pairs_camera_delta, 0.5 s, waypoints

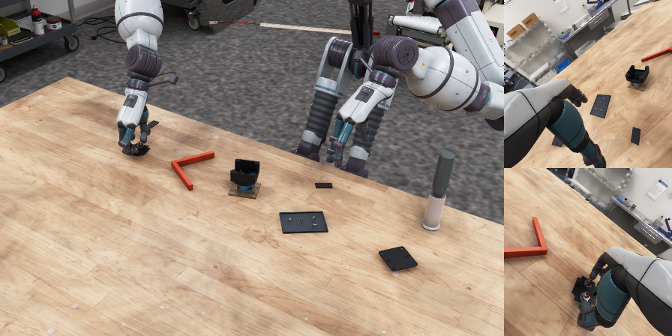R -344 -63 1728, -2 83 56, -36 52 -78, 35, tips 24 20 140, 23 96 142, 9 54 93. L 246 -54 1458, -3 83 56, 67 -41 63, 119, tips 21 14 152, 30 -130 154, 6 -130 154. Base. Camera 1699, 3 -83 -56

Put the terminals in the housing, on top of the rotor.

R: position x=+0 y=+1 z=+1 grip=-10 thumb thumb_x=+1 thumb_y=+8 thumb_z=-8 index index_x=+2 index_y=-9 index_z=-7 middle middle_x=+0 middle_y=+0 middle_z=+0 | L: position x=+0 y=+0 z=+0 index index_x=+0 index_y=+0 index_z=+0 middle middle_x=+0 middle_y=+0 middle_z=+0 | base forward=+0 left=+0 turn_left=+0.0
